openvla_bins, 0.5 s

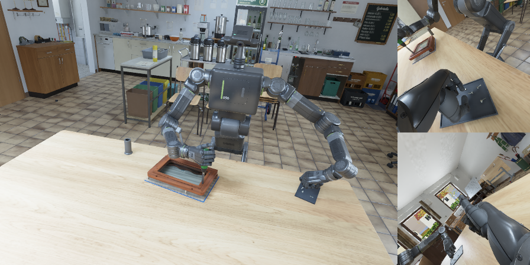R 90 84 1072, 99 -7 12, 14 29 -95, 0, tips 65 95 80, 22 44 73, 5 39 70, -12 37 69, -27 39 72. L 558 277 1213, 0 79 62, 90 26 -34, 3, tips 17 -34 106, 18 -61 108, 7 -43 72, -10 -41 63, -21 -39 59. Base. Camera 779, 7 -89 -45

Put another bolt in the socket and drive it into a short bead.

128 128 128 128 128 128 0 128 128 128 128 128 128 128 128 128 128 128 128 128 128 128 128 128 128 128 128 128 10 128 128 128 128 128 128 128 128 130 128 128 129 128 128 128 128 128 128
